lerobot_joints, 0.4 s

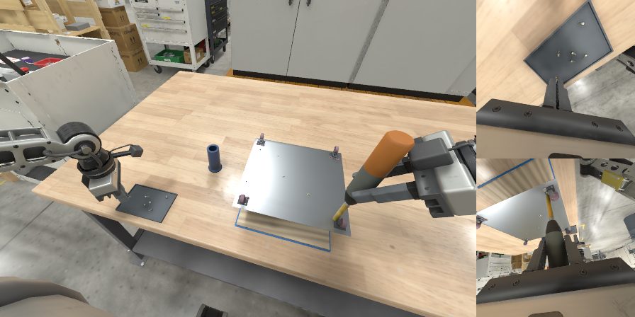R joints 41 59 -32 127 98 -76 -27, 362 -129 237, 9 68 -73, -99 13 0, 34. L joints 21 87 -46 113 -103 68 -24, 319 411 43, 0 0 -100, -78 -62 0, 2. Torso joints 393. Base. Head 16 46. Camera 117 22 507, 67 19 -72, 27 -96 0
{"right_j1.pos": 41.0, "right_j2.pos": 58.6, "right_j3.pos": -31.7, "right_j4.pos": 127.0, "right_j5.pos": 98.3, "right_j6.pos": -75.7, "right_j7.pos": -27.0, "right_grip.pos": 31, "left_j1.pos": 21.3, "left_j2.pos": 86.7, "left_j3.pos": -46.4, "left_j4.pos": 113.3, "left_j5.pos": -103.4, "left_j6.pos": 68.4, "left_j7.pos": -23.8, "left_grip.pos": 2, "t1.pos": 392.8, "forward.pos": 0.0, "left.pos": 0.0, "turn_left.pos": 0.0, "pan.pos": 15.6, "tilt.pos": 45.9}

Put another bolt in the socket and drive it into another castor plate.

{"right_j1.pos": 48.1, "right_j2.pos": 52.6, "right_j3.pos": -34.3, "right_j4.pos": 125.6, "right_j5.pos": 97.4, "right_j6.pos": -80.0, "right_j7.pos": -22.3, "right_grip.pos": 0, "left_j1.pos": 21.6, "left_j2.pos": 87.2, "left_j3.pos": -45.5, "left_j4.pos": 113.1, "left_j5.pos": -97.1, "left_j6.pos": 64.2, "left_j7.pos": -29.6, "left_grip.pos": 0, "t1.pos": 392.7, "forward.pos": 0.1, "left.pos": 0.1, "turn_left.pos": 0.0, "pan.pos": 15.8, "tilt.pos": 45.9}
